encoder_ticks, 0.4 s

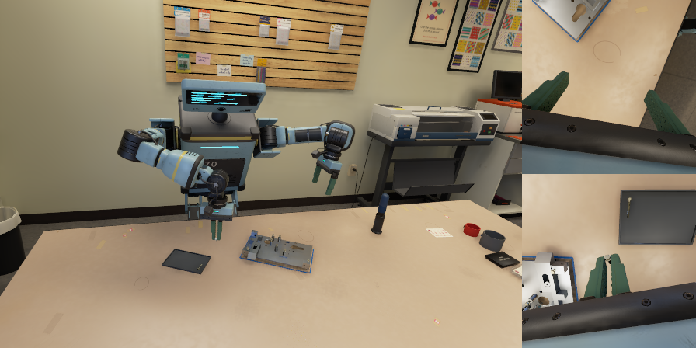R joints 134 18 -112 93 96 -71 88, 538 -64 96, 11 -2 -99, -27 -96 -1, 8. L joints 152 73 -108 108 -70 93 126, 450 377 232, 1 -17 -99, -100 -1 0, 110. Torso joints 356. Base. Camera 1464 -206 731, -88 28 -38, 27 96 7
3578,2251,770,3109,3142,1241,3054,8,3775,2878,825,3281,1256,3106,3487,110,356,0,0,2048

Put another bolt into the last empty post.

3619,2083,706,3200,2849,1267,3320,5,3771,2878,822,3282,1254,3103,3486,110,358,0,0,2048
